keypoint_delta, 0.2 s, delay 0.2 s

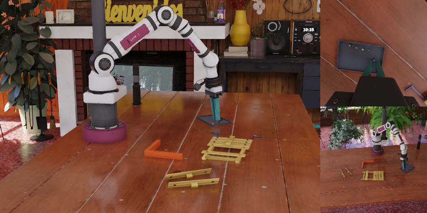R 233 485 1866, 13 99 5, 41 0 -91, 12. Camera 514, 0 23 97, 100 1 0

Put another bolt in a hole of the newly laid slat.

R500502500
